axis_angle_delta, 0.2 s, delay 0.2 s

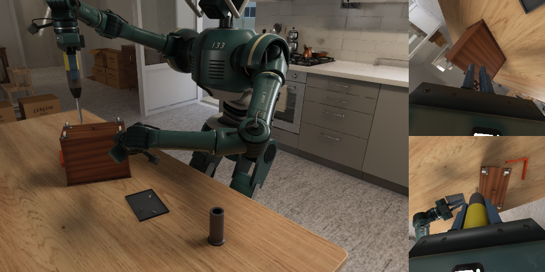R 549 -137 399, -1 0 -100, -17 -99 0, 37. L 485 -12 166, -14 -86 -50, 90 10 -43, 12. Base. Camera 881 823 577, -62 -68 -38, -74 67 1

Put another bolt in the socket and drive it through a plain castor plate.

right position: 4.5 -4.8 -1.7; rotation: -0.45 -0.89 0.02 0.5; gripper: 0.1
left position: -2.9 2.5 -4.0; rotation: 0.62 0.56 0.55 36.4
base: 0.0 0.0 0.0
